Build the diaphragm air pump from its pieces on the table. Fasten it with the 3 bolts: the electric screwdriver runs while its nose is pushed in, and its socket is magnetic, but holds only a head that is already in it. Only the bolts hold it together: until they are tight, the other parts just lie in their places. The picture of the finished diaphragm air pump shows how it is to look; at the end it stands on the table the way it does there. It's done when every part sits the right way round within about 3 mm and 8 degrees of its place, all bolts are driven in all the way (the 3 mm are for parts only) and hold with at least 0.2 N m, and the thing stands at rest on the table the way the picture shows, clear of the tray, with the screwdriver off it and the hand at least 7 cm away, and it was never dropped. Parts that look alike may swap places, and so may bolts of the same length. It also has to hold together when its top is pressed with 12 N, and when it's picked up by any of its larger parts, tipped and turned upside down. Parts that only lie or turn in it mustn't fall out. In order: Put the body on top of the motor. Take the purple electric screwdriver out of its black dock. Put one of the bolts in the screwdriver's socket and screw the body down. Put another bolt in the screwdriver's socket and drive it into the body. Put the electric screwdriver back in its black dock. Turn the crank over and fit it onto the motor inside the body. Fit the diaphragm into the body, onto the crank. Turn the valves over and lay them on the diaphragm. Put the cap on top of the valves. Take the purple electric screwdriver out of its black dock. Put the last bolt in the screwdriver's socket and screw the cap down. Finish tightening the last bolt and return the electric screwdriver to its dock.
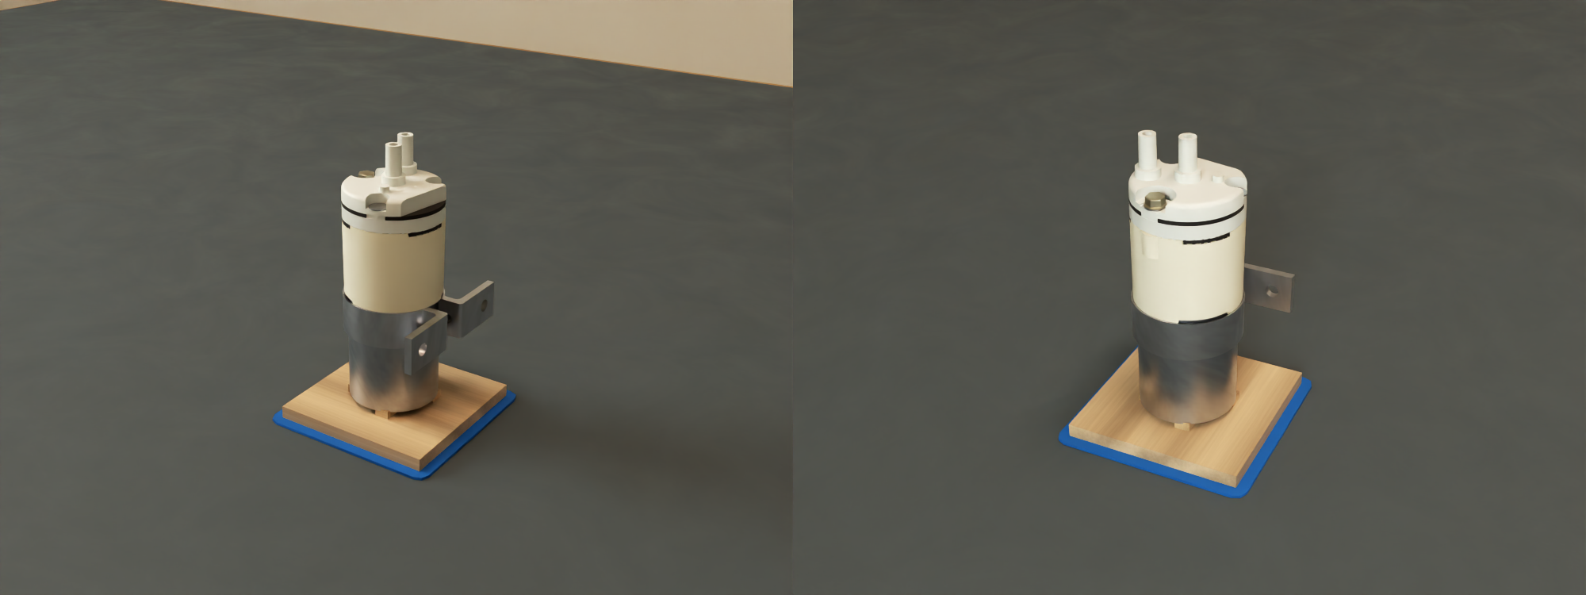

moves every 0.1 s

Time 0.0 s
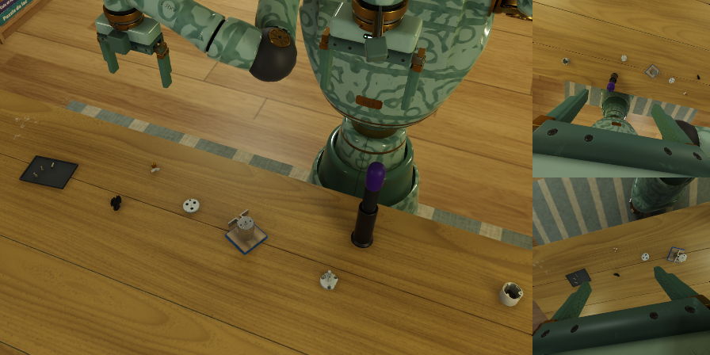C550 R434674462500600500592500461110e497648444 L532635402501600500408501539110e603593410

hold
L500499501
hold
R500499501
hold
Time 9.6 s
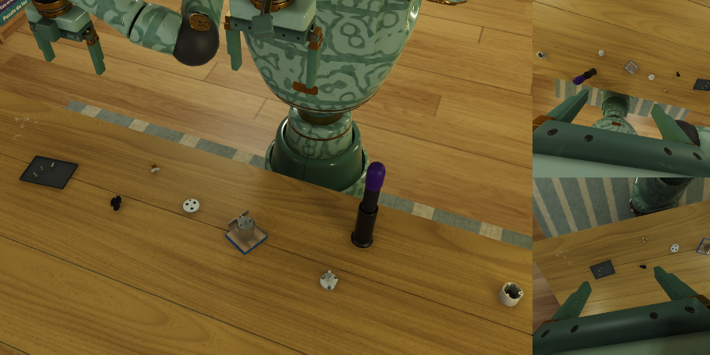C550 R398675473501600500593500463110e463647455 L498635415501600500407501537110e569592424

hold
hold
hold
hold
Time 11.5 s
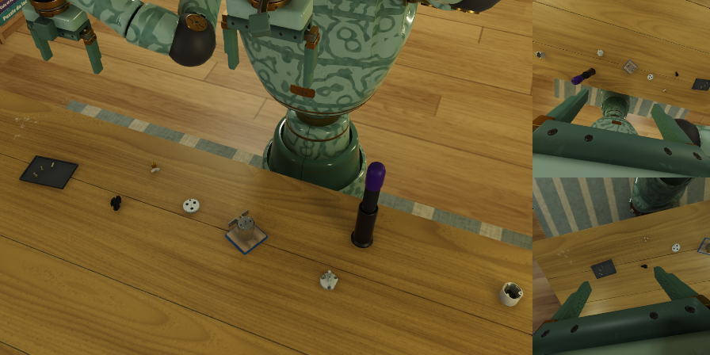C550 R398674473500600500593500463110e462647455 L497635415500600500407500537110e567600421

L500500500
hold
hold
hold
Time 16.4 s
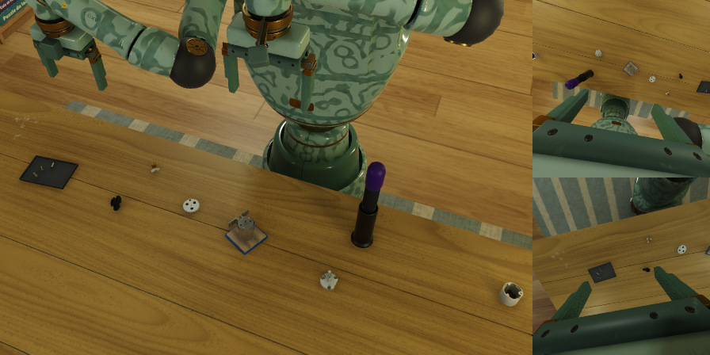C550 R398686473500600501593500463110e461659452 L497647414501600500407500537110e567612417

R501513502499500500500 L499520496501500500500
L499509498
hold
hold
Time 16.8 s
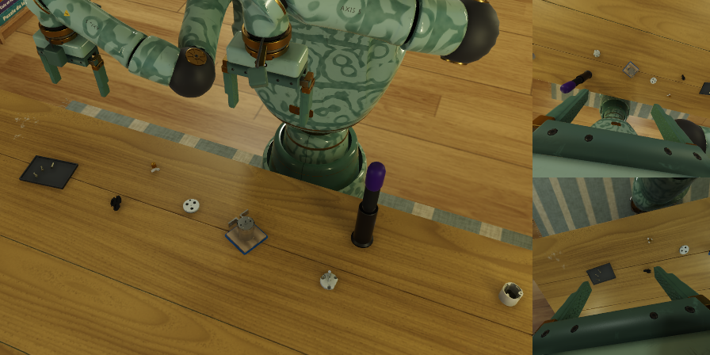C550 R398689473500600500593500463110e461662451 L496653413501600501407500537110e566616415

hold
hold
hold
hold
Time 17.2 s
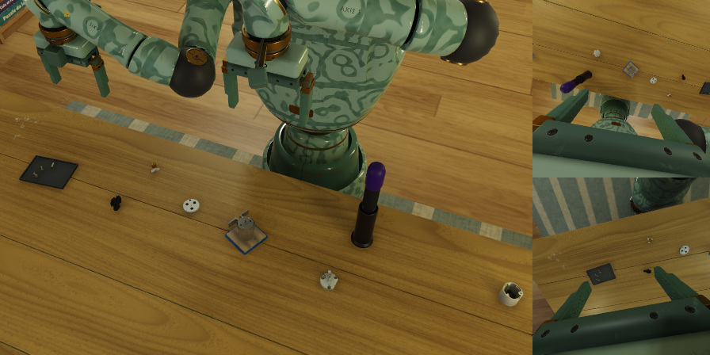C550 R398689473500600500593500463110e461662451 L496653413501600501407500537110e566616415

hold
hold
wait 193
R499499502
R496498505502499501500
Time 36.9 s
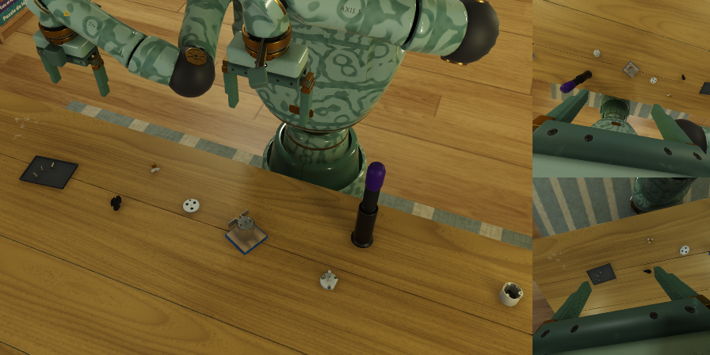C550 R398689473500600501593500463110e460662451 L496653413501600501407500537110e566616415

R491496511506498502500
R485493517510498502500e484509503
R480489524513497502500
R475485531517496503500e472515507
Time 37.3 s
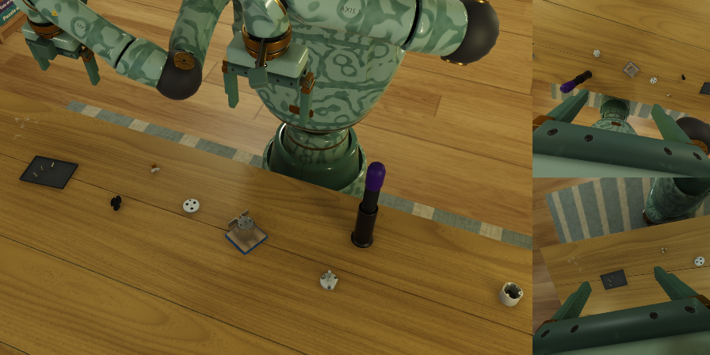C550 R390686482497599517594508468110e454665452 L496653413501600501407500537110e566616415

R473480537522495503500e467520511
R472474542527495502500e463522515
R472466546531496500500e459522520
R474458548535497498500e456523525
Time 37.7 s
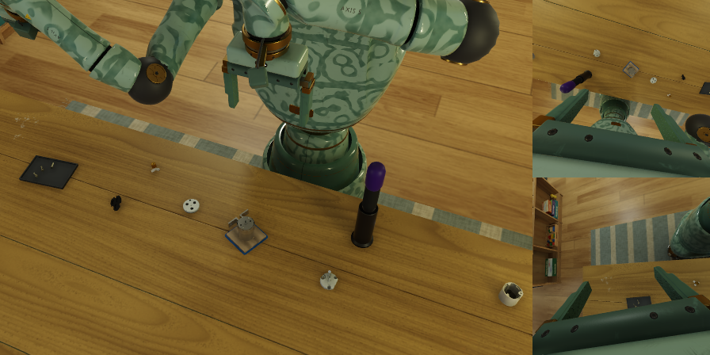C550 R378673500494584555596520480110e438673458 L496653413501600501407500537110e566616415

R478450547540499496500e455524531
R483442542544502494500e454524537
R489435533547506491500e454522544
R495432522550511489500e455519550
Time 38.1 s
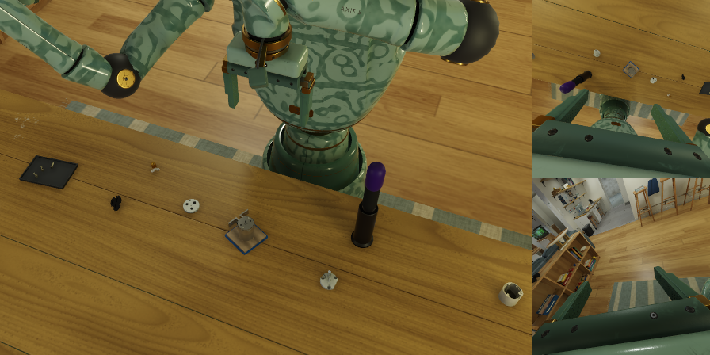C550 R372648515505533594598519488110e419682473 L496653413501600501407500537110e566617415

R500432507551517487500e458515555
R504437491551523487500e461509558
R505448476551528488500e465504561
R504462464549532490500e469498563
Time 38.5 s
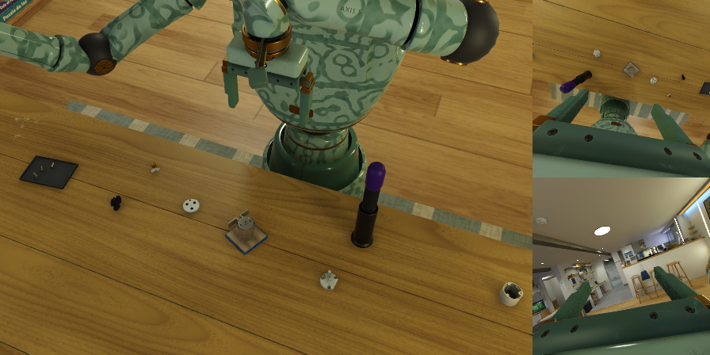C550 R373624509538460583593517466110e403685496 L496653413501600501407500537110e566616415

R501478456547536493500e473492562
R496495453545539498500e478486560
R490511455543540502500e482480557
R484524463541539506500e487476552
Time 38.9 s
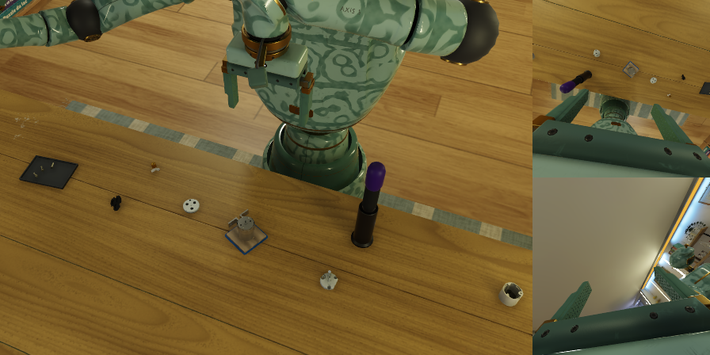C550 R370624490566426513565547440110e393680521 L496653413501600501407500537110e566617415

R480534474538537510500e490473547
R476539485535533513500e493472541
R474540496532530515500
R475537506528525515500e498473529
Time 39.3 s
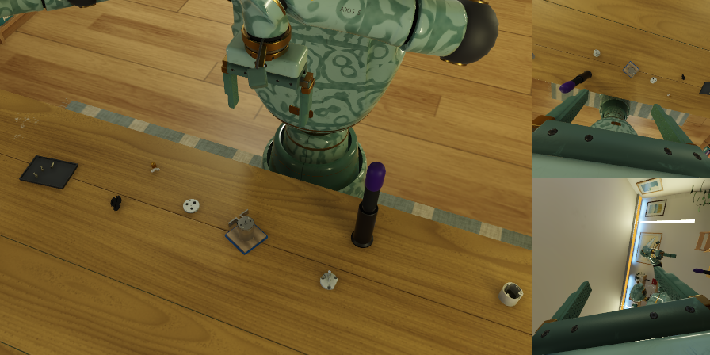C550 R359641485568449447524584451110e390669538 L496653413501600501407500537110e566617415

R478531513525521514500
R481525517521517513500
R484519516517513511500
R488513513513509508500
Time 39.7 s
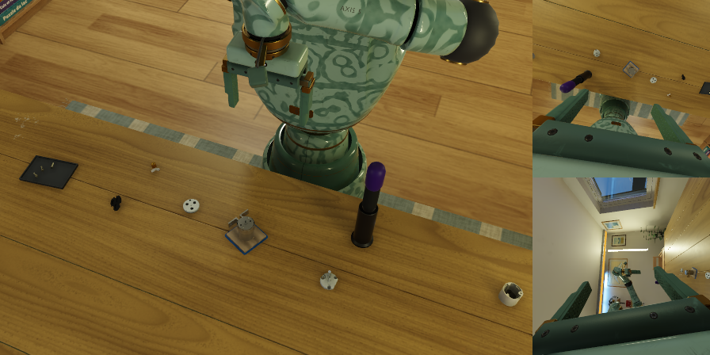C550 R351651492558480421500597475110e390659547 L496653413501600501407500537110e566617415

R493508509508505505500
R497503505504502503500
R500500501501500501500
hold
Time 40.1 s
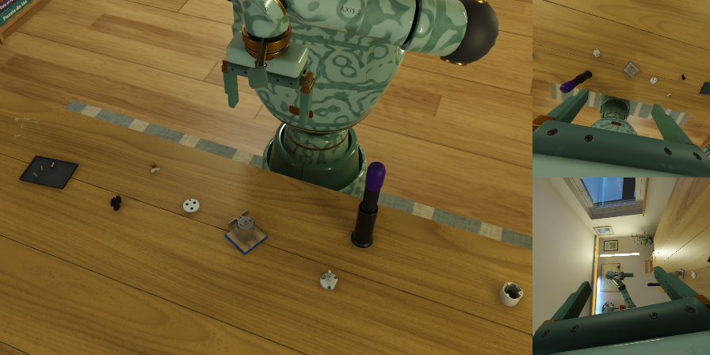C550 R350653494557486419496598480110e390657548 L496653413501600501407500537110e566617415

hold
hold
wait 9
R501502500501500501500 L503501499501501501500
R502505499501499502460 L507503499502502502460
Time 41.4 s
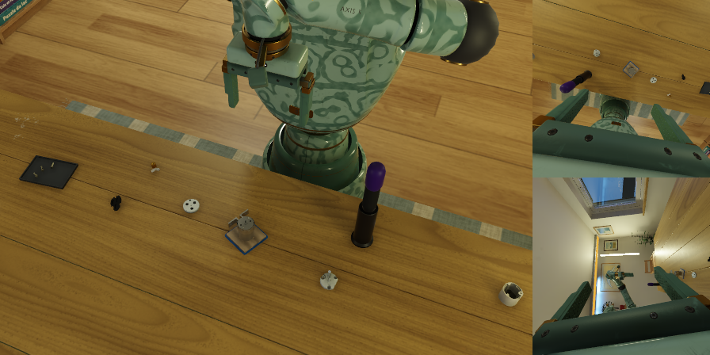C550 R350653494557487419495598481110e390657548 L497653413500600502407500538110e567617415

R504509497503498505460 L514508497504504503460
R505513495504497507461 L521512496505506505460
R507518493507496510500 L528516493506508508473
R509523491508495512500 L534519491507509510500
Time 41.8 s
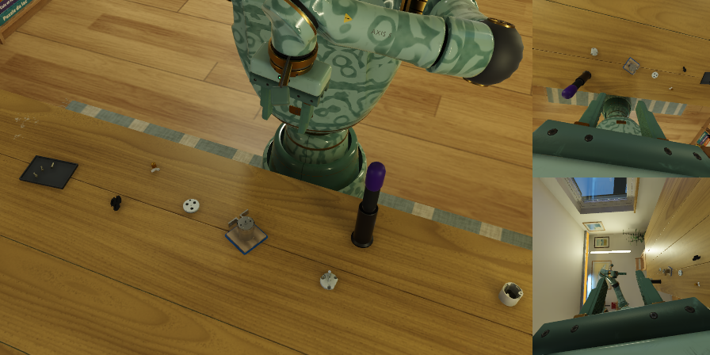C550 R352659491561498421486598486050e390659546 L505658411493599509411489545050e578625410

R509525491509495514500 L538520490508509510500
R508527491509495514500 L538520490507508510500
R507528491510495515500 L538521490505507510500
R507530491510494515500 L538521490504506510500e544536507
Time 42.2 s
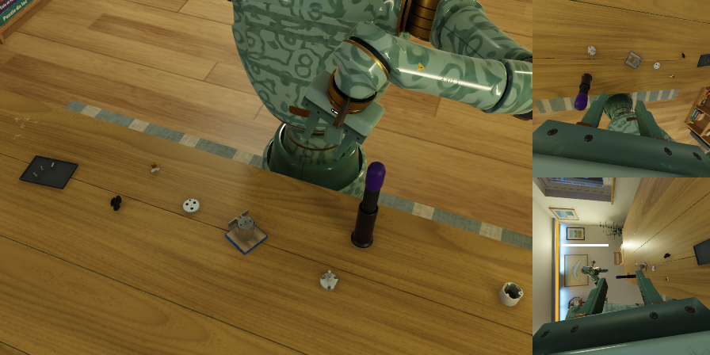C550 R355671487565521427467594498050e390659545 L521667406479596520421471554050e599640409

R507530492510494515500 L538522490503506509500
R506529492510495515500 L538524489502505508500
R505527492510495515500 L538525489500504507500
R504525492509495515500 L538525489499503506500
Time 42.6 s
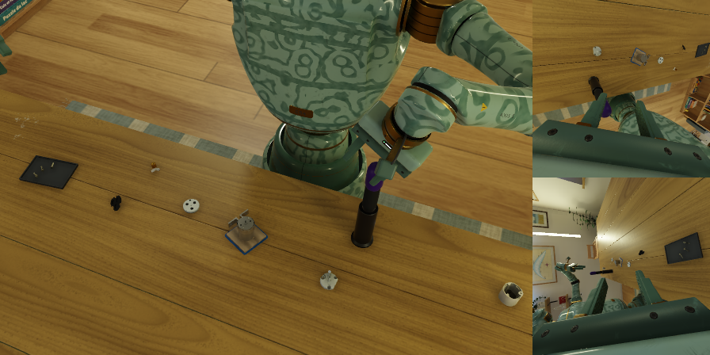C550 R358683484564546438447584507050e390659545 L537677401468592524429460559050e617653415

R504526491509495515500 L539527489498503505500
R505527492510494515500 L541529488497502504500
R506528493510494515500 L542530487496502502500
R505529493510495515500 L543529486495503500500
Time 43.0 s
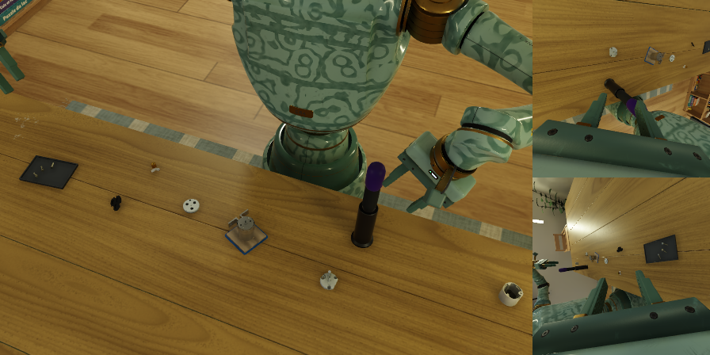C550 R360695480556567451429569512050e390659546 L555690396463590522434458563050e631659426

R504529494509495515500 L542529487494503499500
R504528493509494515500 L541530488494503498500
R504527493509494515500 L541531487493504496500
R503527491510495515500 L540532485493504495500
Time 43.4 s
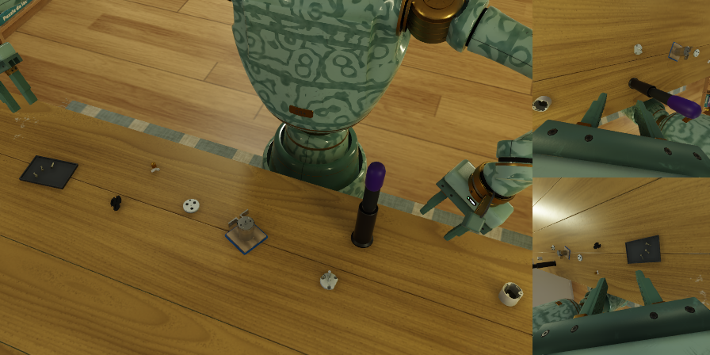C550 R362707477543584466414549514050e390660546 L572703391467593515437466570050e639660435

R503527492510495515500 L538530486493505494500
R504526492510494515500 L537528489493506492500
R504526493510494515500 L538529490493507491500
R503525493509495514500 L540530490493507490500
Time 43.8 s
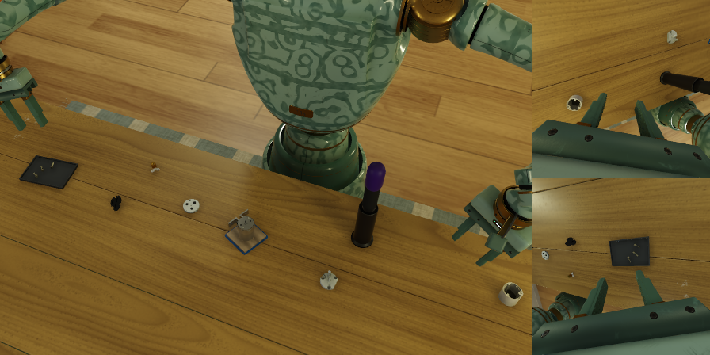C550 R363719473525595482404527512050e390664543 L589716385478597509441479578050e643660440

R503524492509495514500 L539531489494508489500
R504523491508495514500 L537530489494509489500
R503519491507495512500 L533527490495509490500
R502514493506496509500 L529522492496508491500
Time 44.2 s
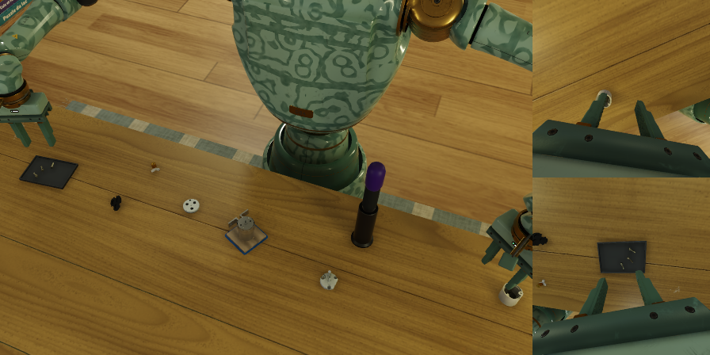C550 R364729469507600495400507507050e390669538 L605729381493600503449494586050e644661441

R502509496504498506500 L520515494497506493500
R501505498502499504500 L512509495498503495500
R500502499501499502500 L507504497499501497500
hold
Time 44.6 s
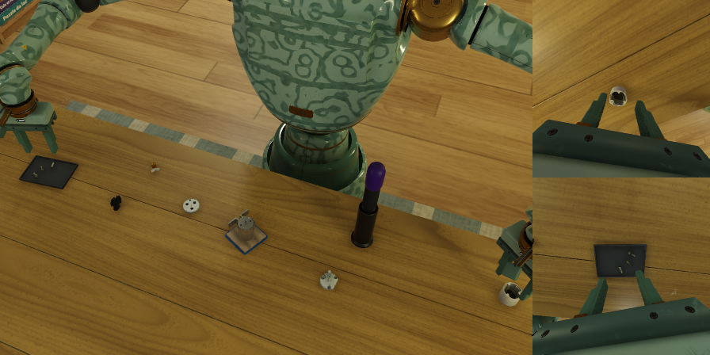C550 R365732468500600500400500504050e390671536 L611733378501600500454500589050e643662441

hold
hold
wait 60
L500499500
L500498500500498500500
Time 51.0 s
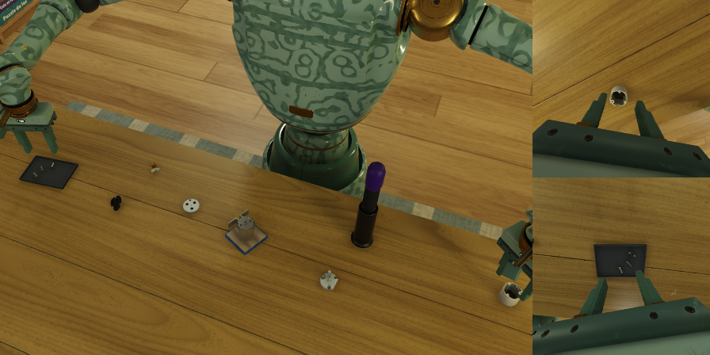C550 R365732468500600500400500504050e390671536 L611733378501600500454500589050e643662441

L501497500500495500500
L501497500500492500500
L502496500500489500500
L502495500500486500500
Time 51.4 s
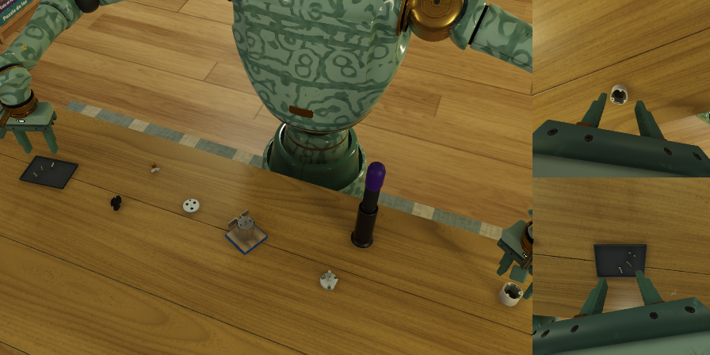C550 R365732468500600500400500504050e390671536 L612732378501600500442500582050e643662441

L502495500500484501500
L501494500500483501500
L501494501500482500500
L501495501500481500500
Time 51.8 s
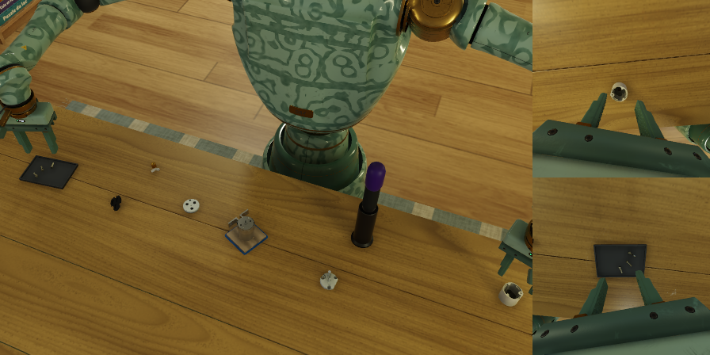C550 R365732468500600500400500504050e390671536 L612730378500600501423500564050e644661441

L501496501500481500500
L501497501500482500500
L501498501500483500500
L501499500500482500500
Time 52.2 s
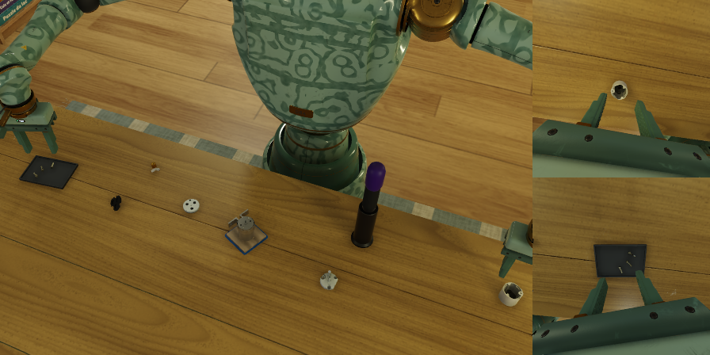C550 R365732468500600500400500504050e390671536 L613729378500600500409500541050e644660442

L501500500500481500500
L501500500500481500500
L501500500499481500500
L501501500499481500500
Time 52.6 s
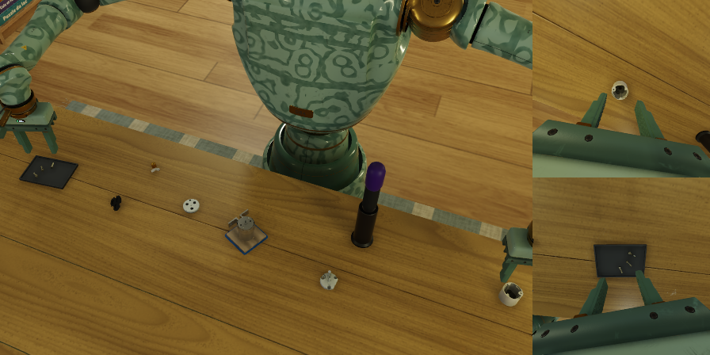C550 R365732468500600500400500504050e390671536 L613729378500600500401500513050e644660442

L501502501500481500500
L501502500500481501500
L501503500500482501500
L501503500500483500500
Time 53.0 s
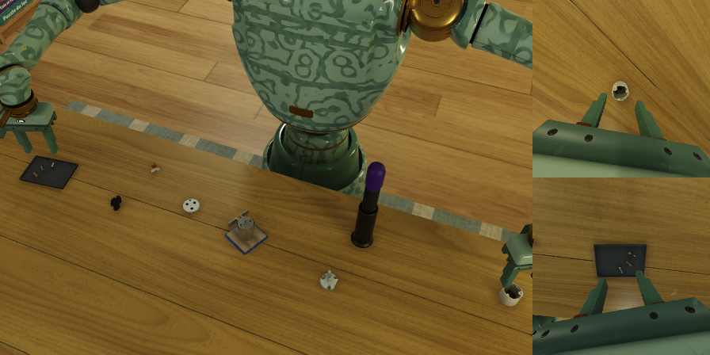C550 R365732468500600500400500504050e390671536 L613730378500600500401500485050e644660442

L500503500500483500500
L500503501500482500500
L501504501500481500500
L500505501500481500500
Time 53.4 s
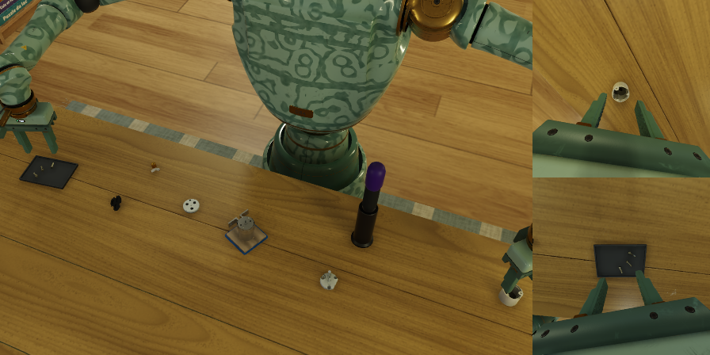C550 R365732468500600500400500504050e390671536 L614732378500600500409500459050e644661442

L500507501500483500500
L500509501500487500500
L500510501499490500500
L500510501499493500500
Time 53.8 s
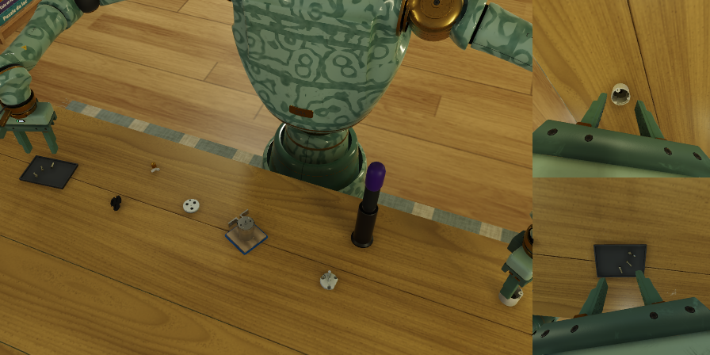C550 R365732468500600500400500504050e390671536 L614736379500600500418500442050e644662442

L501508501500496500500
L501506499500498500500
L501504499
L500502500
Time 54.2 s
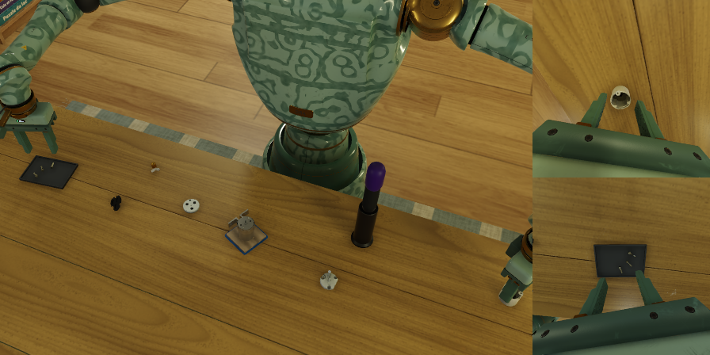C550 R365732468500600500400500504050e390671536 L614739378500600500420500440050e643663441

hold
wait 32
L500501501
L500504501
L501508501501500500500
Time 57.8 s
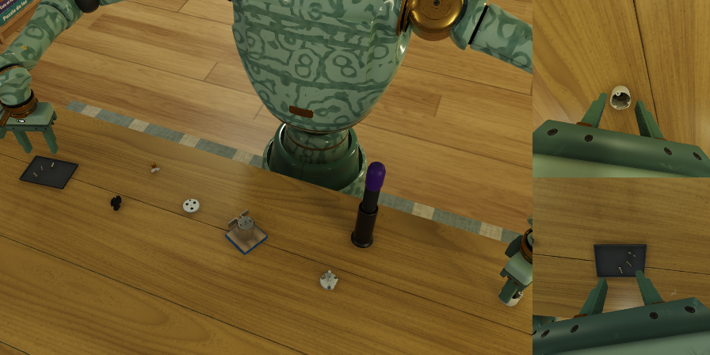C550 R365732468500600500400500504050e390671536 L614740379500600499420500440050e643663441

L501510501501499500500
L501509501
L501507501
hold
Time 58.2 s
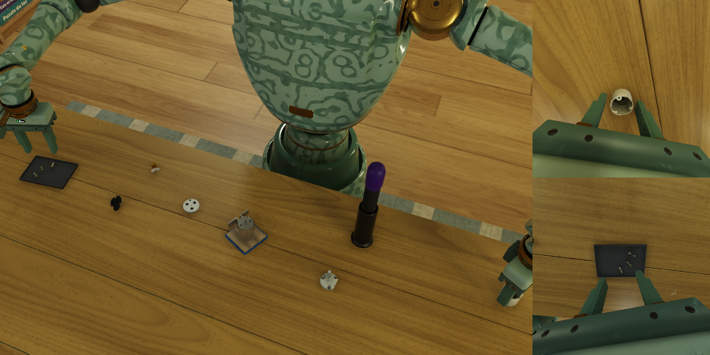C550 R365732468500600500400500504050e390671536 L614744379500600501420500439050e643665441

L500501500
hold
hold
hold
L500499501500500500481
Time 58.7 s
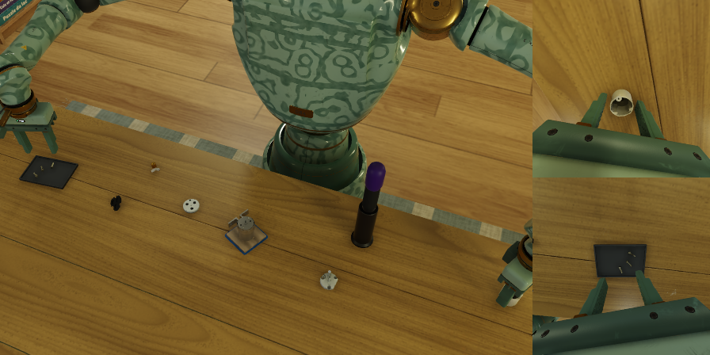C550 R365732468500600500400500504050e390671536 L614744379500600500420500439050e643665441

hold
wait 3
L501500500500500500494
hold
hold
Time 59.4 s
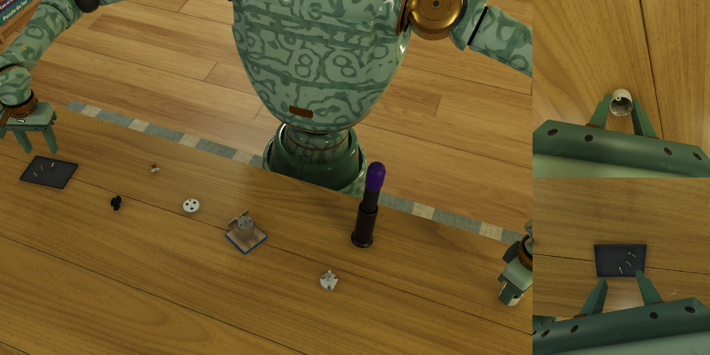C550 R365732468500600500400500504050e390671536 L614744379500600501420500439035e643665441

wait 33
L500498500
R499499500 L499495501
R498499500 L498490500
R497499499 L495485499
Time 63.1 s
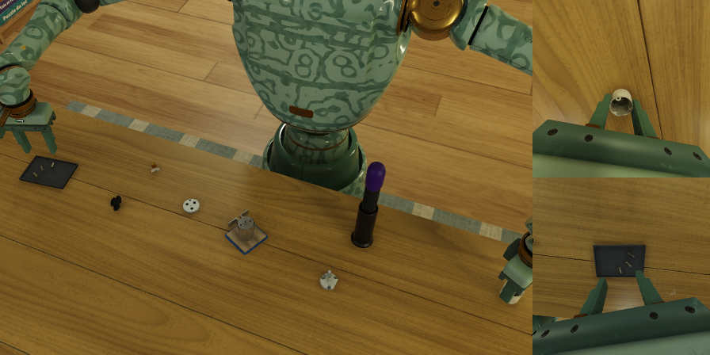C550 R364731468500600500400500504050e390671535 L614741379500600500420500439035e643664441

R497498499 L488483498501501501500
R498498499 L480484498502502503500
R498499499 L470486498502503504500e492501490
R497500499 L462489499503503505500
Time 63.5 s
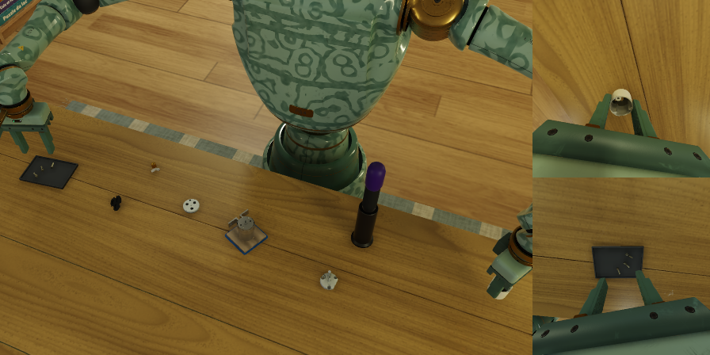C550 R363731467500600500400500504050e390671534 L603734378496600503419498442035e641664439

R497499499 L455493499503504505500
R497499499 L451496499503505505500
R497498499 L450494500503506505500
R498498500 L451493503503507505500
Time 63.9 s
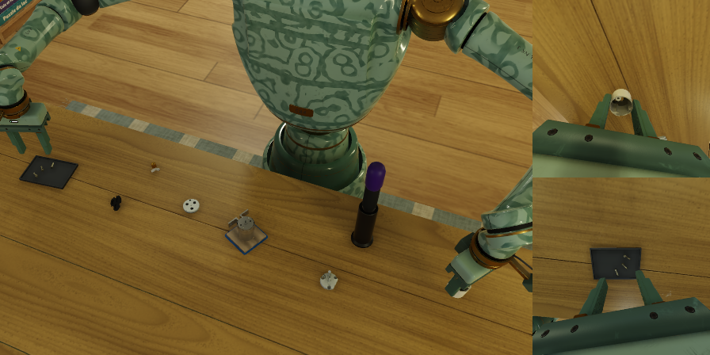C550 R362731467500600500400500504050e390671533 L583732378489599508414495448035e634668431

L450493506503507505500
L449495507502507504500
L448495508502507503500
L449495508501508502500
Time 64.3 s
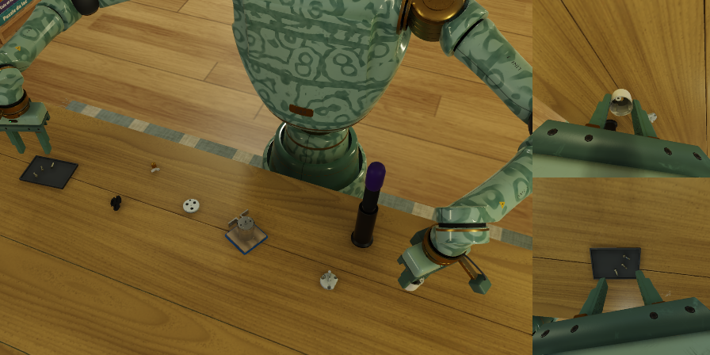C550 R361730467500600500400500504050e390671533 L561730381486598513410492458035e624672423

L449495510501508502500
L448495511500508502500
L449495512499508501500
L451495512499509500500
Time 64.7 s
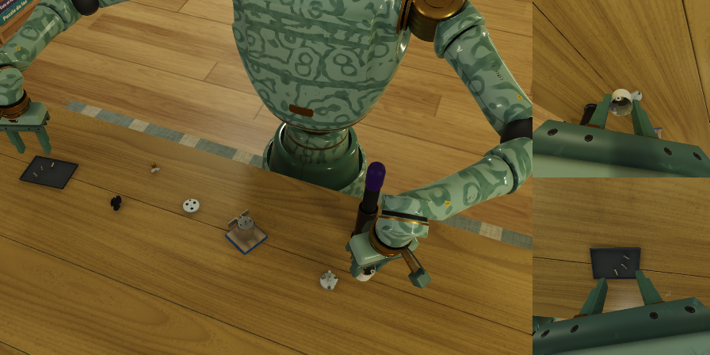C550 R361730467500600500400500504050e390671533 L539728385486598514405491469035e610675416

L452494513499509500500
L452495514498509499500
L452495515497509499500
L452494516497509499500
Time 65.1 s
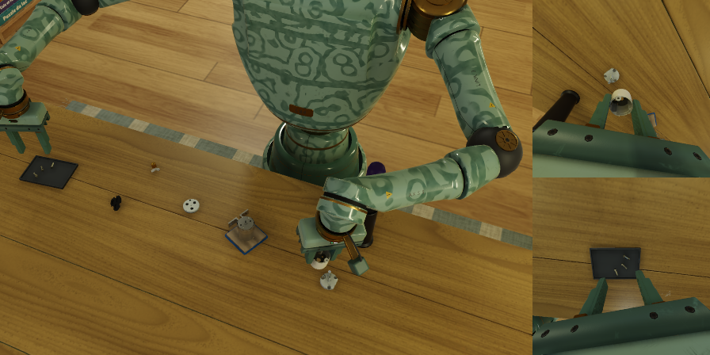C550 R361730467500600500400500504050e390671533 L518726391490599514402492483035e593676410

L454494517496508498500
L456495518496508498500
L458495520495508497500
L459494523494509497500
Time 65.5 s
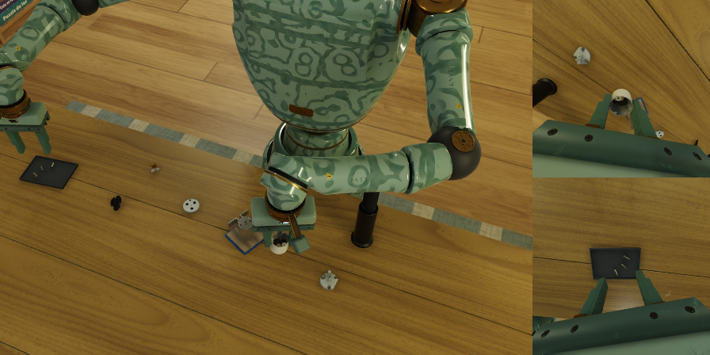C550 R361730467500600500400500504050e390671533 L499724399495600508400496495035e575674409

L462496524494508497500e460498504
L466500522495507498500
L473502518496505498500
R500499500 L481502514497503499500
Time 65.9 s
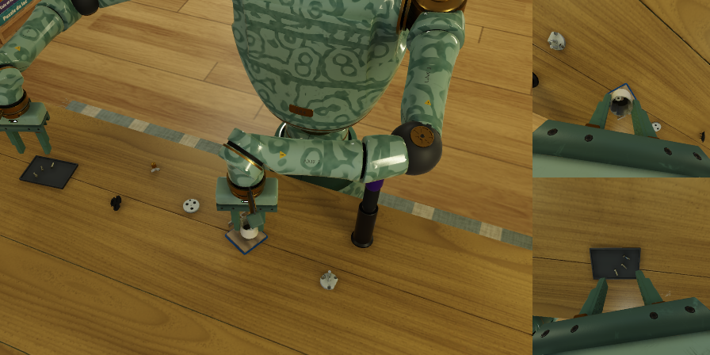C550 R361731467500600500400500504050e390671533 L485724408500600501400500505035e559673411

L489503509498502500500
L496504505
hold
hold
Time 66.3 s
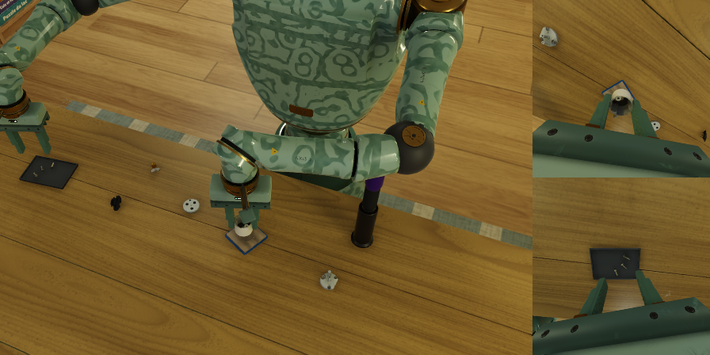C550 R361730467500600500400500504050e390671533 L483726409500600500400500506035e556673412

L500500500
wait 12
L500499502500500499500
L501499504
L501500508
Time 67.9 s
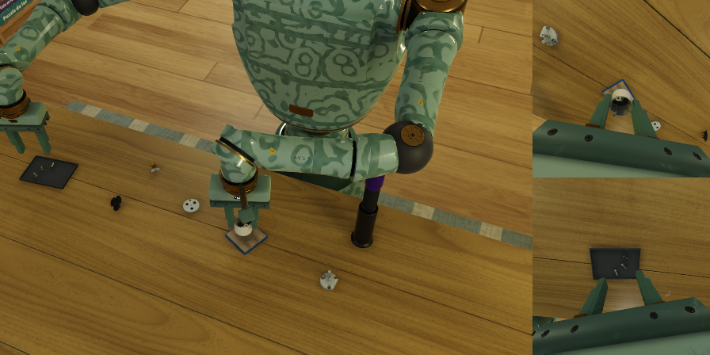C550 R361731467500600500400500504050e390671533 L483726410501600500400501506035e555673412

L502502512499500500500
L502503514
L501504514
L501506512500501500500
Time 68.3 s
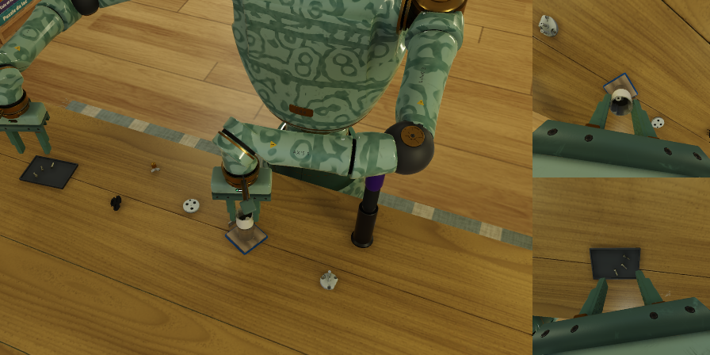C550 R361730467500600500400500504050e390671533 L484727415501600499400501506035e556674412

L500507507
L500507503
L500506501
L500504500
